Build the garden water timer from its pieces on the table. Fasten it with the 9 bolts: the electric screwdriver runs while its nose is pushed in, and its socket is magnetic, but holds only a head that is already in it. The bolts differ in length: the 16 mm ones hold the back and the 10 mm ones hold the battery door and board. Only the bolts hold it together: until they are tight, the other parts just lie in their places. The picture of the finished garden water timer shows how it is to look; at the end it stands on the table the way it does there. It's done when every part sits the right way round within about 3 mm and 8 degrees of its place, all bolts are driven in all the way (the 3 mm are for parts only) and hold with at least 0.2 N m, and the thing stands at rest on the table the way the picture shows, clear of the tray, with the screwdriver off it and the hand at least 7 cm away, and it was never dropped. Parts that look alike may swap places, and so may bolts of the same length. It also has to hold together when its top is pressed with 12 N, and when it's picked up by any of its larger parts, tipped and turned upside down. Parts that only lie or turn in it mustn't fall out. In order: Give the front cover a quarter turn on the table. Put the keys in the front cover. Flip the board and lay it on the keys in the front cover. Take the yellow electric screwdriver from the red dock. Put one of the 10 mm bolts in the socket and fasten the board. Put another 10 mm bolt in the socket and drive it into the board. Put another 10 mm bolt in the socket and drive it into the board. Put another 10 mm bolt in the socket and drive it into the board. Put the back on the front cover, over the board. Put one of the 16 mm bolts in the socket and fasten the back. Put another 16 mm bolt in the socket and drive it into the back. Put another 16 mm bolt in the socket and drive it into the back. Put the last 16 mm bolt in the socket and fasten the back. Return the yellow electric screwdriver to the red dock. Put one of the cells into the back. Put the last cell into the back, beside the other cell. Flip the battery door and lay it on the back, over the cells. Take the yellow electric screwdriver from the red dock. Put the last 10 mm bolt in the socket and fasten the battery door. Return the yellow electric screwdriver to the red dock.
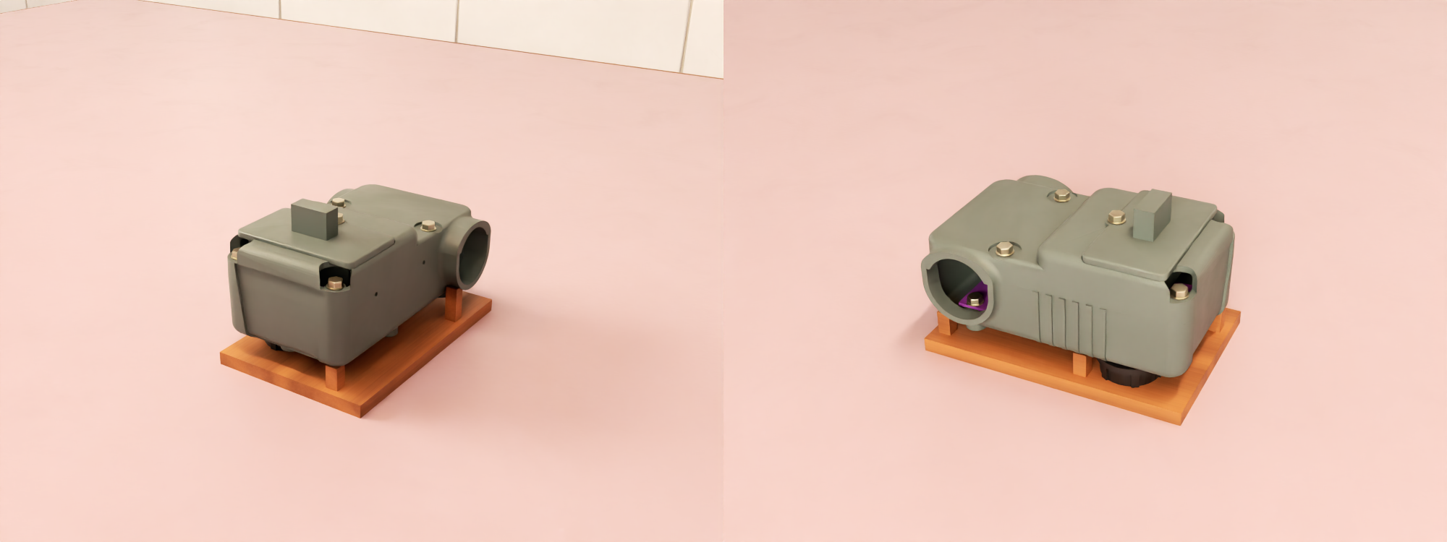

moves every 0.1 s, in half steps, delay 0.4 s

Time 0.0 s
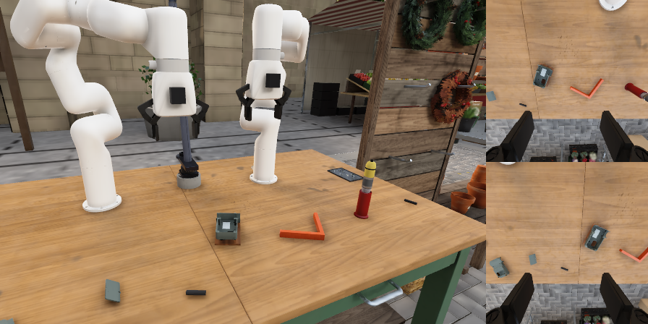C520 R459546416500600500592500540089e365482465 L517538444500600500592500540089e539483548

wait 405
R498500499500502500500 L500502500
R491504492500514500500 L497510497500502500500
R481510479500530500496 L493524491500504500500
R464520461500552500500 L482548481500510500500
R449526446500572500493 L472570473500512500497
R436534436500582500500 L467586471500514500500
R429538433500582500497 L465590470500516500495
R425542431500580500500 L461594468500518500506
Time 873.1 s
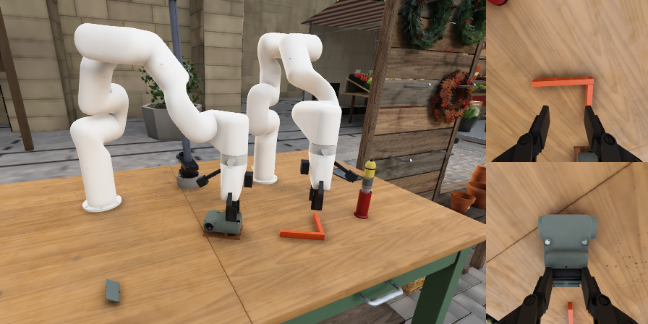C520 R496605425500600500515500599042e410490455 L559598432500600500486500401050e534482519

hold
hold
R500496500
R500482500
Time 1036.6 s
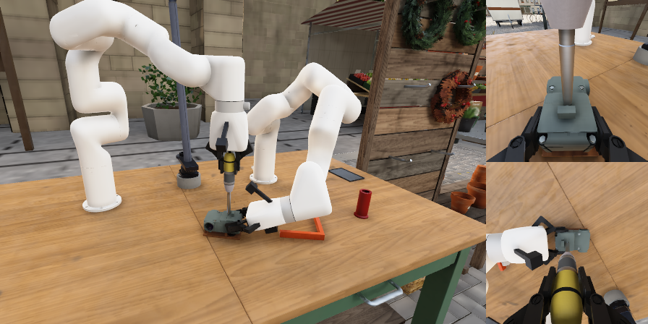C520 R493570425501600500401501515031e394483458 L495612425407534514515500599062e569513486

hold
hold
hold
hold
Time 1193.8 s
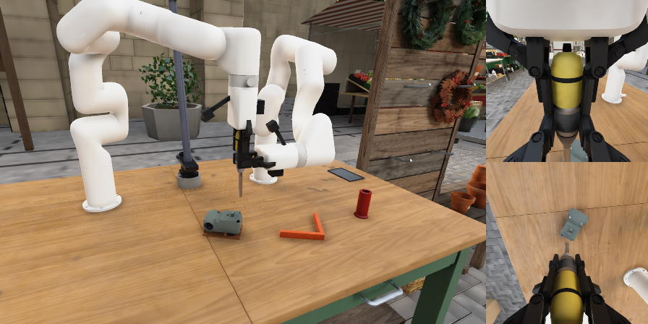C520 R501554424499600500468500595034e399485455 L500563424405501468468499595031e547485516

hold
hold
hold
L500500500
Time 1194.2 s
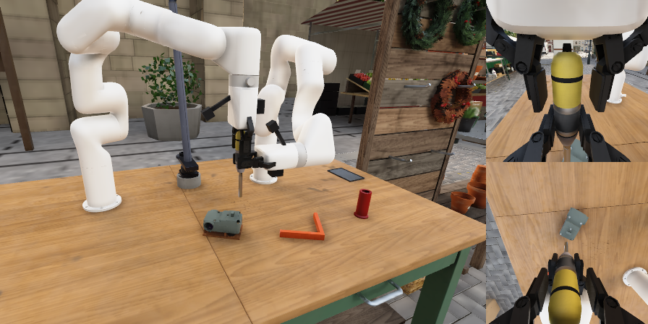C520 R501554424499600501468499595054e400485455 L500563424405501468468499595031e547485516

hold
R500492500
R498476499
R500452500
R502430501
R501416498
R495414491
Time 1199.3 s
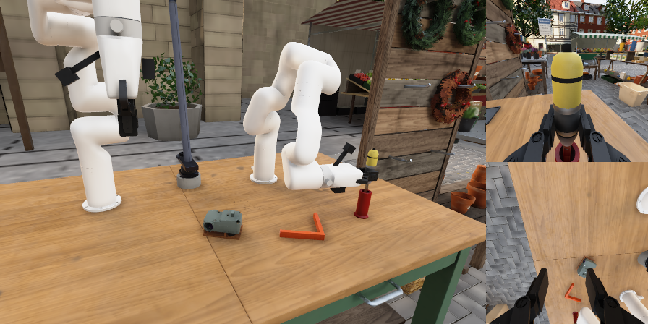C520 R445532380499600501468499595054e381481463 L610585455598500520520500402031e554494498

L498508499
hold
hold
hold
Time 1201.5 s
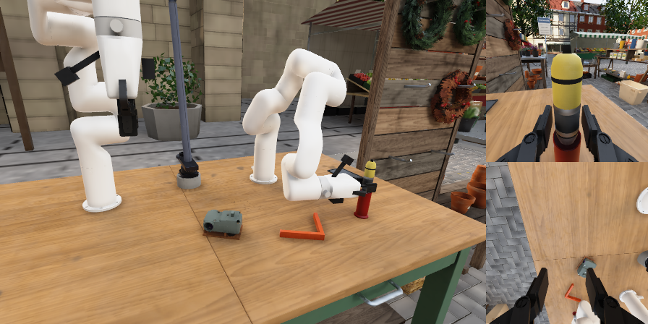C520 R445532380499600501468499595054e381481463 L610592455598500519519500402047e558500492

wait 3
L496500500
L482500497
L465500491
L443500485
L433500485
L445500487
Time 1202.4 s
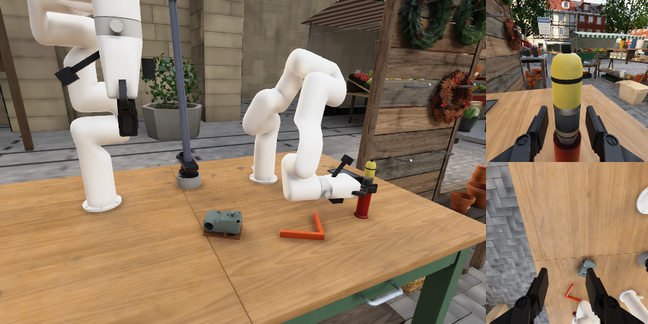C520 R445532380499600501468499595054e381481463 L609592455598500519519500402054e558500492

L466500494e497510486
L484500497
hold
hold
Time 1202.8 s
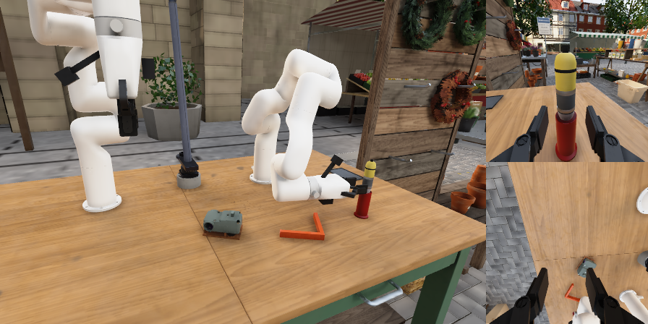C520 R445532380499600501468499595054e381481463 L598592452598501519519500402054e555501489

hold
hold
hold
hold
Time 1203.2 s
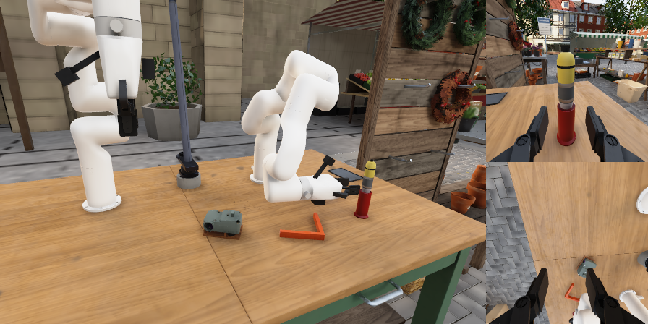C520 R445532380499600501468499595054e381481463 L594592451598500519519500402054e554502487

hold
hold
hold
hold
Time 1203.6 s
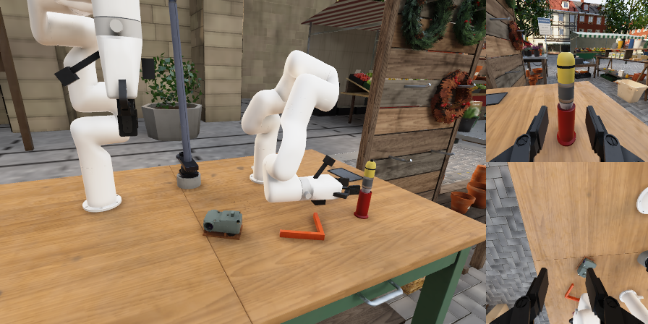C520 R445532380499600501468499595054e381481463 L594592452598500519519500402054e554502487

hold
hold
hold
hold
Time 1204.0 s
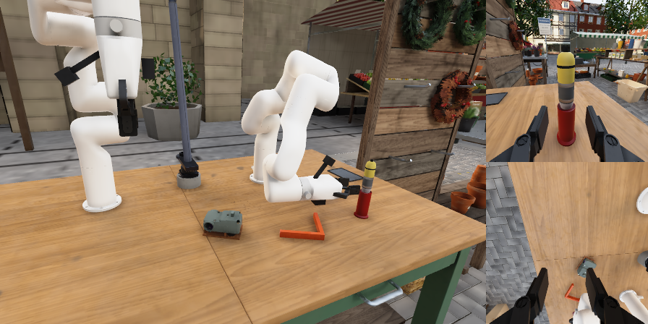C520 R445532380499600501468499595054e381481463 L594592452598500519519500402054e554502487

done
